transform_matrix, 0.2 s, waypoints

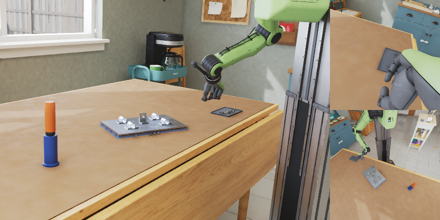R 126 -456 81, 20 -26 -95, -77 -64 2, 4, tips 17 33 106, 18 61 108, 6 43 74, -10 40 66. Base. Camera 657 1143 466, -20 -95 -25, -98 20 5
matrix: 0.605 -0.772 0.195 0.126 -0.726 -0.635 -0.262 -0.456 0.326 0.017 -0.945 0.081; gripper: 0.004; thumb: 0.017 0.033 0.106; index: 0.018 0.061 0.108; middle: 0.006 0.043 0.074; ring: -0.010 0.040 0.066
base: 0.000 0.000 0.000

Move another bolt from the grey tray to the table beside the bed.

matrix: 0.643 -0.745 0.178 0.102 -0.705 -0.666 -0.241 -0.467 0.298 0.029 -0.954 0.068; middle: 0.006 0.044 0.073; ring: -0.010 0.040 0.065
